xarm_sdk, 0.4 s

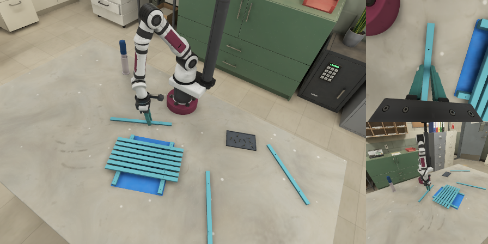R 217 -54 13, -9 15 -99, 87 50 0, 17. Camera 809 435 902, -59 -30 -75, -54 84 9
arm.set_servo_cartesian([216.8, -54.4, 13.3, 180.0, -9.9, 119.9])
arm.set_gripper_position(176)

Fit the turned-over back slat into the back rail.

arm.set_servo_cartesian([220.9, -51.3, 49.0, 179.9, -10.0, 119.8])
arm.set_gripper_position(3)
